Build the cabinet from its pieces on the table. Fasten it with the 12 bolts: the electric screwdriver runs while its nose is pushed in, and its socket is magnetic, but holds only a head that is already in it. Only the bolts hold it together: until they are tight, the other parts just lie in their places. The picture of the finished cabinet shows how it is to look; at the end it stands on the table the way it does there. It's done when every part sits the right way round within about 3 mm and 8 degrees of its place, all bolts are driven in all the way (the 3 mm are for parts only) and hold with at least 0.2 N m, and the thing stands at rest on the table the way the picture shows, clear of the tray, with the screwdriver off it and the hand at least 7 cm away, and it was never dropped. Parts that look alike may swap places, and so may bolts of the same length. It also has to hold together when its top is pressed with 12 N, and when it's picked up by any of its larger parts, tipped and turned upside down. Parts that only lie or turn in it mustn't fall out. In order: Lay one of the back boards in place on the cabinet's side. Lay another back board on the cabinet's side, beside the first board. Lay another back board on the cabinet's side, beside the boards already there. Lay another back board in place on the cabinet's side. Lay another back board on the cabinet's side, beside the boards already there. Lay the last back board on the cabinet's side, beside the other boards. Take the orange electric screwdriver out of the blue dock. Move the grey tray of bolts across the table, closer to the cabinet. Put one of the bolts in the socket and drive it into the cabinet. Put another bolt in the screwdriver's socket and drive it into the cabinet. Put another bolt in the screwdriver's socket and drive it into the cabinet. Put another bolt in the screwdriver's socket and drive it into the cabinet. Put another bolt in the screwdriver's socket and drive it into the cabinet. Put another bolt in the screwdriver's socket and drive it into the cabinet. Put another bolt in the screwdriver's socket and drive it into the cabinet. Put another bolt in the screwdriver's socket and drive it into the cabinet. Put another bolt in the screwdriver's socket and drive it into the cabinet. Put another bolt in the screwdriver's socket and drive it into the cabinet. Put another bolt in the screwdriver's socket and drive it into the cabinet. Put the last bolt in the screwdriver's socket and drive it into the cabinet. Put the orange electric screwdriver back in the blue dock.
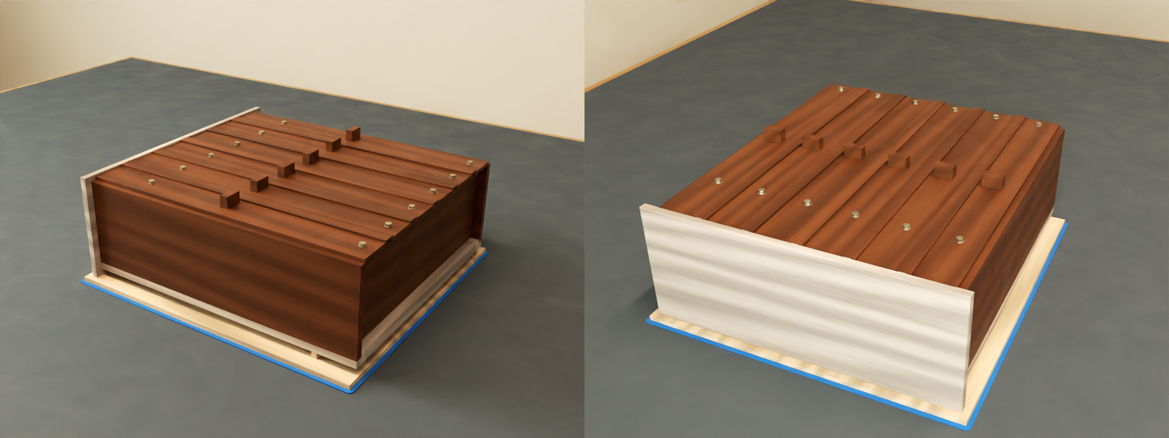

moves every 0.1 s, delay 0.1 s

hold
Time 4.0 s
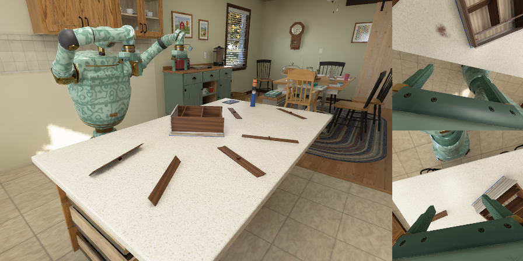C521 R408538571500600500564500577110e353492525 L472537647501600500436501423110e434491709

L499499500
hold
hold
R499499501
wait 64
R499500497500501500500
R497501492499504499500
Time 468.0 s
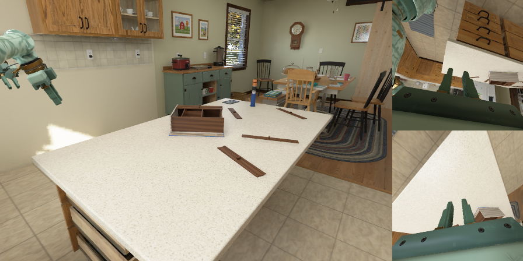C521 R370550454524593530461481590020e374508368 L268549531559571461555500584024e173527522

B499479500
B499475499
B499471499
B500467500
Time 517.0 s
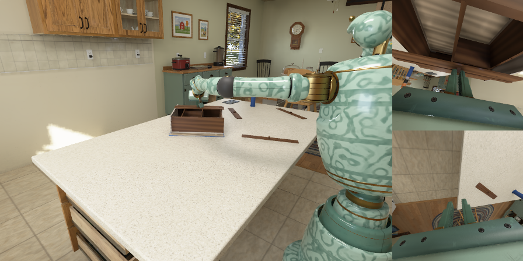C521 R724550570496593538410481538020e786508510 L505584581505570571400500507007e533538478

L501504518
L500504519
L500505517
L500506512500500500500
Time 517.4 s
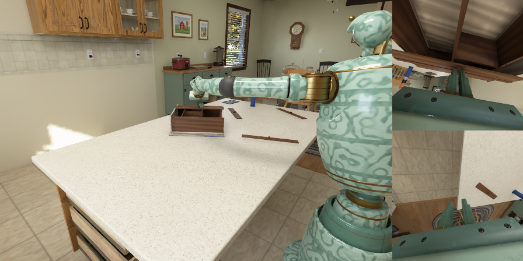C521 R724550570496593538410481538020e786508510 L505586589505570571400500507007e537540488

L500507506
L499506502
L498505499
L499503499
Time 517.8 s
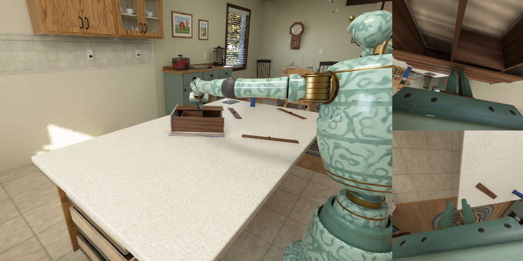C521 R724550570496593538410481538020e786508510 L505589592505571571400500507007e539542491

L499501500
L499500500
L499500499
hold
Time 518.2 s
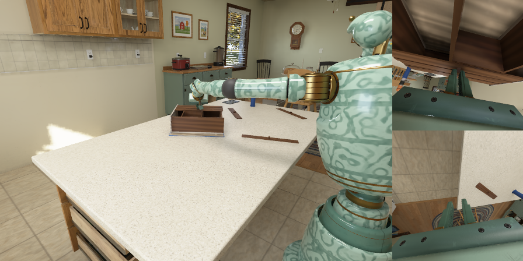C521 R724550570496593538410481538020e786508510 L505590592505570571400500508007e539543492

hold
hold
hold
hold
hold
hold
hold
hold
hold
hold
hold
hold
hold
hold
hold
hold
hold
hold
hold
hold
hold
hold
hold
hold
hold
L499499499
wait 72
L499499499500500500514
hold
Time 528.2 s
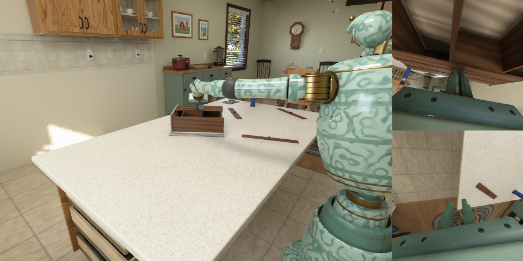C521 R724550570496593538410481538020e786508510 L504590591505571571400500508018e539542491

L500499500
hold
L501498500
L501495500
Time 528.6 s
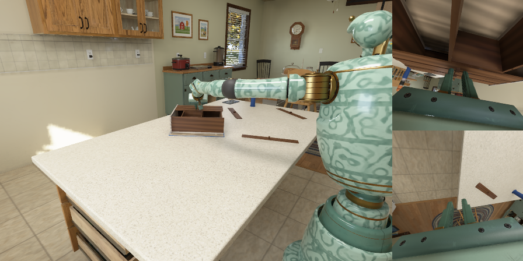C521 R724550570496593538410481538020e786508510 L504590591505571571400500508021e539542491

L500488499500500501500
L501479499500502502500
L505475498500506506500
L509476496500512512500
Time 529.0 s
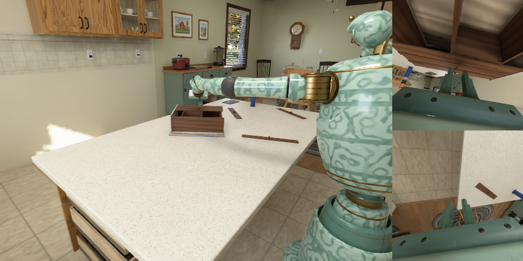C521 R724550570496593538410481538020e786508510 L505583591505571570401495512021e538539489

L514481495500519519500
L518487493499526524500
L520491492498530528505e494493486
L520493492499530529500
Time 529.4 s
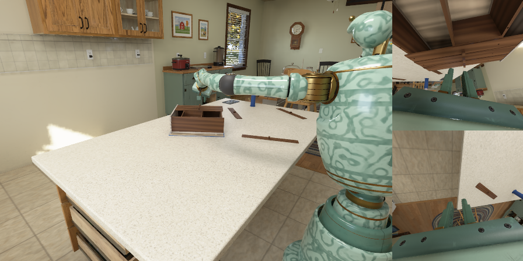C521 R724550570496593538410481538020e786508510 L512576588505573568419463545026e535536483

L520493492499530528500
L521492492498531528500
L521493491498532528500
L521493492498532527500
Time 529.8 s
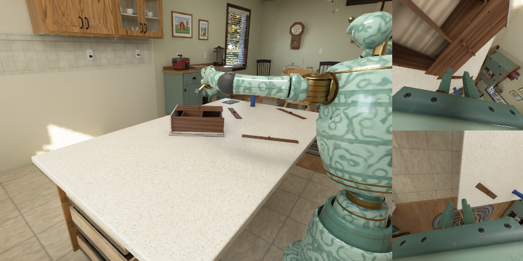C521 R724550570496593538410481538020e786508510 L521573585503576565469439573026e533535478

L521493493498532526503
L521493492498532527500
L520493492498532526495
L521493492498533526500e500495496
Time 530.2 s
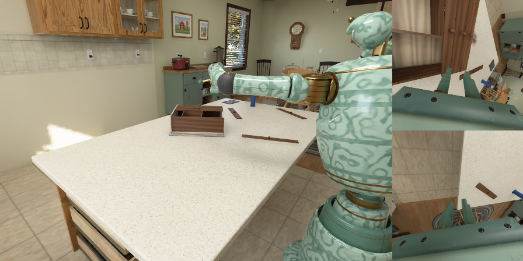C521 R724550570496593538410481538020e786508510 L530570582502579562531441574023e532535475

L521494492498533526500
L521493491498533525500
L520494492497533525500
L519493494497534525500
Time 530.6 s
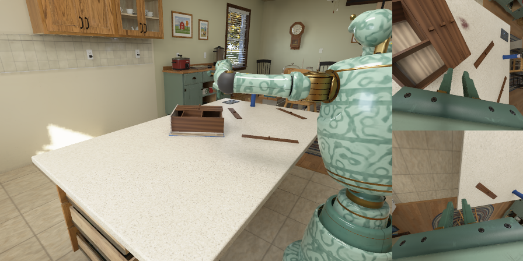C521 R724550570496593538410481538020e786507510 L539568578501581559582465546024e532533474

L520493492497534524500
L521492491498534524500
L521493492498535524500
L522493492497535524500
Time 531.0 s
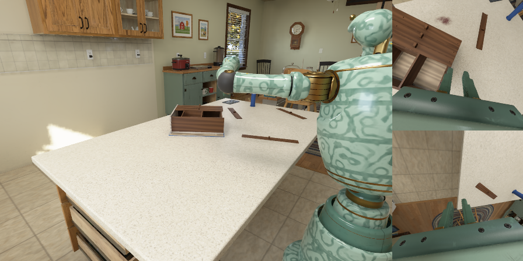C521 R724550570496593538410481538020e786507510 L548565575501583556600501498024e532533474

L522492492497535523500
L521492492497536523500e501494504
L520493492497535523500
L520493492497536522500
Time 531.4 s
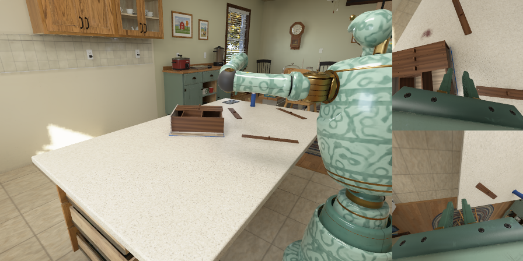C521 R724550570496593538410481538020e786508510 L557562571499585552579533448024e533531476

L521493492496536522500
L521493492496536522500
L521493492497536520500
L521493492497536520500
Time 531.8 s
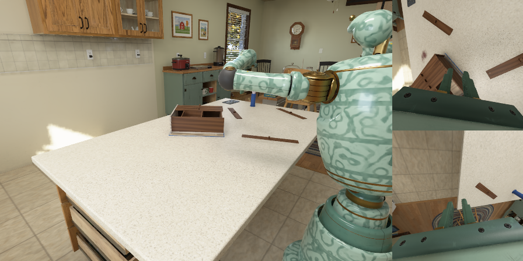C521 R724550570496593538410481538020e786507510 L566559568499587549526547416024e534530479

L520492491497536520500
L520492491496537520500
L520493491496537520500e504493509
L521494492496537519500
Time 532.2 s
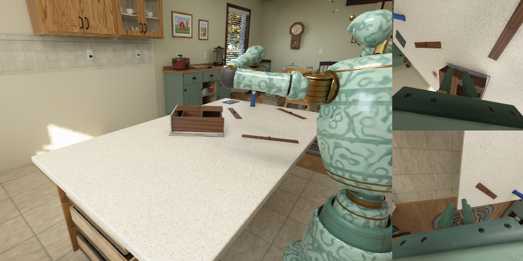C521 R724550570496593538410481538020e786507510 L574556564498589545464541417024e535528483

L521493492496537518500
L521493491496538518500
L521493492496538518500
L520493492496538517500
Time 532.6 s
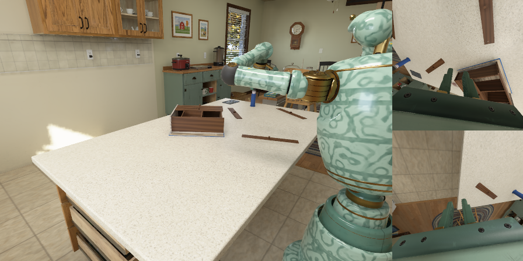C521 R724550570496593538410481538020e786507510 L583553560497591541416520450024e538526488

L520493492496537516500
L518494493497533515500
L515496495497527512500
L510497496498518508500
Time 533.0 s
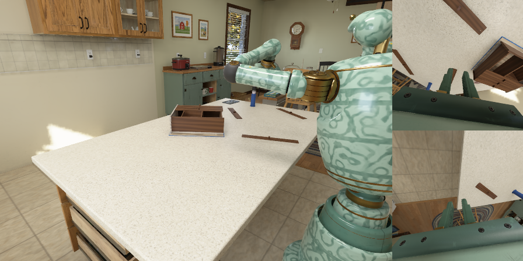C521 R724550570496593538410481538020e786507510 L591551558497592538400498497024e541525493

L505498497499510504500
L502498498499504502500
hold
hold
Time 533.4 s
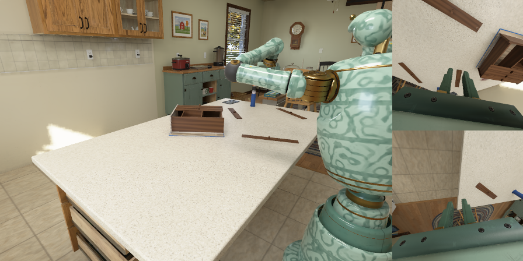C521 R724550570496593538410481538020e786507510 L592550557496593537400493506024e541524494

L500500500
B500500501
B501498507
B503494517
B505490528
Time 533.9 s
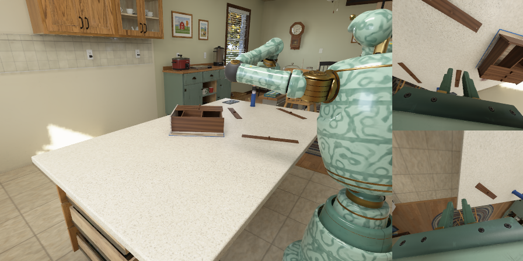C521 R723550571496592538409481537020e786507513 L591550556496593537400494504024e541524492

B507486538
B509482548
B511479558
B512477564
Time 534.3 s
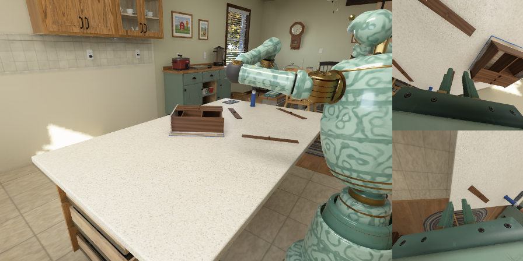C521 R712550581491593537405481525020e780507533 L583550549491593536401494492024e541524478

B514475571
B515474575
B515473578
B515472578
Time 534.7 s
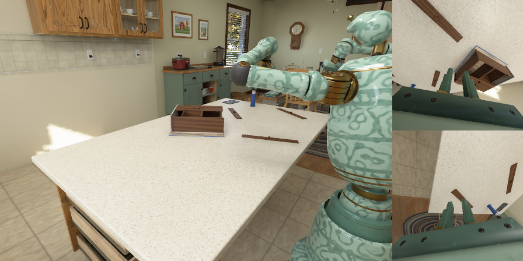C521 R689550594483593534402481504020e766507563 L570550535483593534405494471024e545524456

B515472578
B515473577
B514475570
B512477564
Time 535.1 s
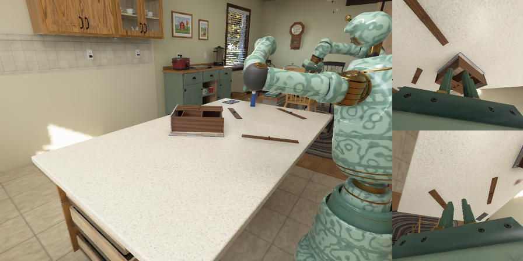C521 R663550602476593529404481481020e745507589 L561550518476593529414494449024e554524435

B511480559
B509483549
B507485540
B505489529
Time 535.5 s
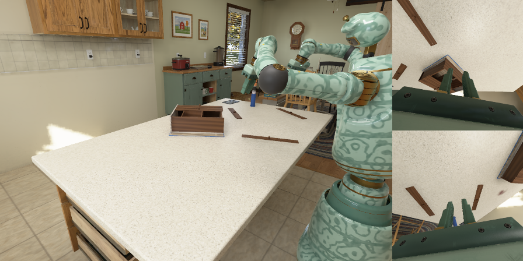C521 R643550604472593525408481466020e728507604 L556550504472593525423494436024e563524422

B503494518
hold
hold
hold
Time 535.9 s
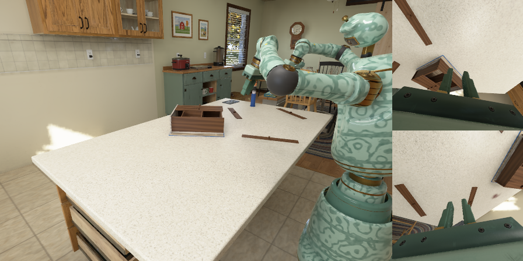C521 R638550604470593524410481462020e724507607 L555550500471593523426494433024e565524420

hold
hold
hold
hold
hold
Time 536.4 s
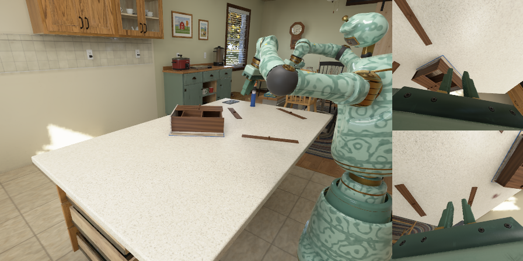C521 R638550604470593524410481462020e724507607 L555550500471593523426494433024e565524420

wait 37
L504502503500502500500
L509506507500505499500
L516514513499510498500
L523522519499515498500
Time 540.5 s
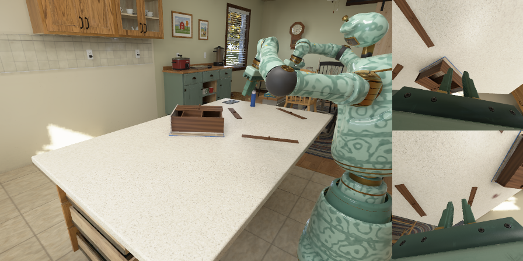C521 R638550604470593524410481462020e724507606 L559553503474593525421494439024e564526422

L530526524499520498500
L534528526500522497500
L535529527500522497500
L537531528501523497500
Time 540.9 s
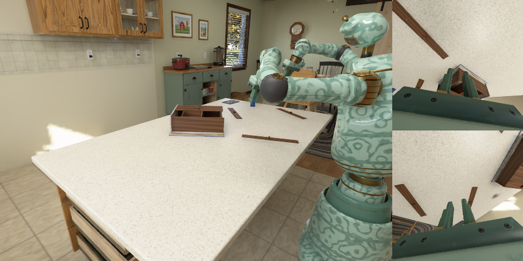C521 R638550604470593524410481462020e724507606 L573566514486594530406497466024e562534431

L537530527502524498500
L536530526503523498500
L536531527504523498500
L536532528505523499500
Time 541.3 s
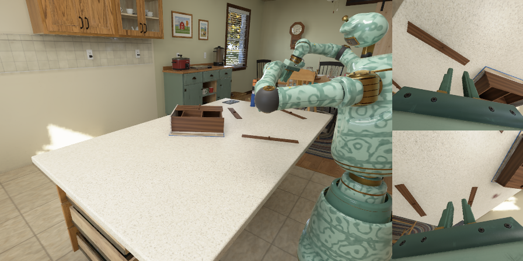C521 R638550604470593524410481462020e724507606 L589579526500594535400500501024e563547442

L533529526505521499500
L531525523505519499500
L523517517504514500500
L515511510503509500500
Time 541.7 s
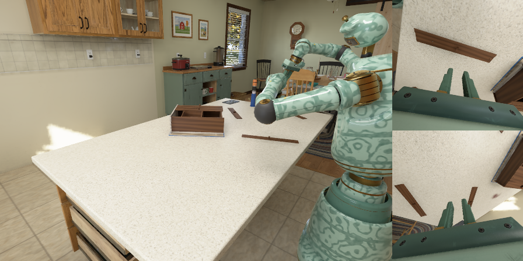C521 R638550604470593524410481462020e724507606 L602590536512591539404500528024e566559450

L507506504502504500500
L502502501
hold
hold
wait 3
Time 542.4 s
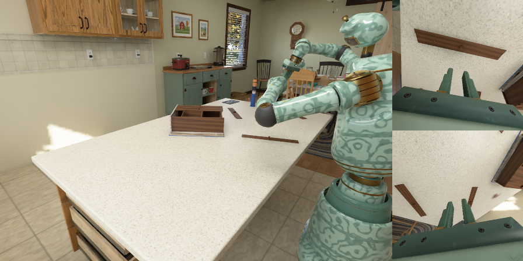C521 R638550604470593524410481462020e724507606 L603592537513591540405500531024e567561451

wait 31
L501501500
L501507500
L501515500
L500527500
L500537501500499499500
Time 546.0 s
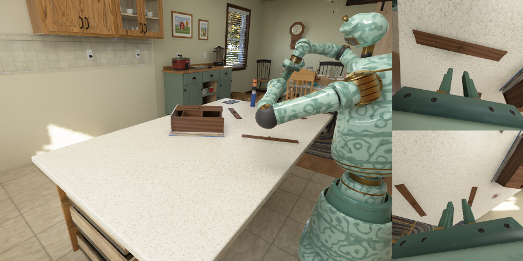C521 R638550604470593524410481462020e724507606 L604597537513591540405500531024e569565450

L500540501
L500537501
L501529499
L501521498
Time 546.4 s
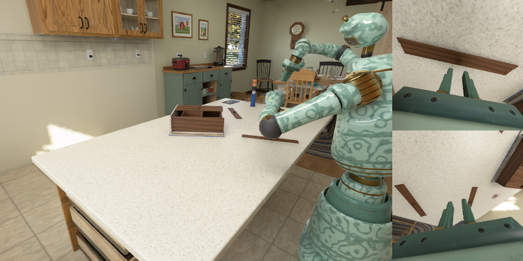C521 R638550604470593524410481462020e724507606 L603613537514591540405501531024e573574447

L500513499
L499507499
hold
L500500500
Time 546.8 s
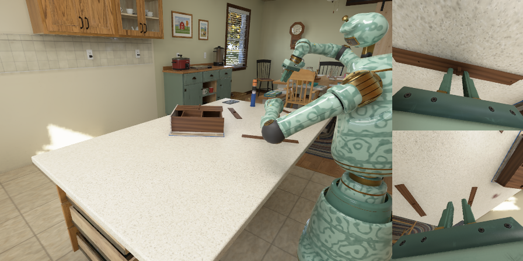C521 R638550604470593524410481462020e724507606 L603619537514591540405501531024e574576446

L501499500500500500477
hold
hold
hold
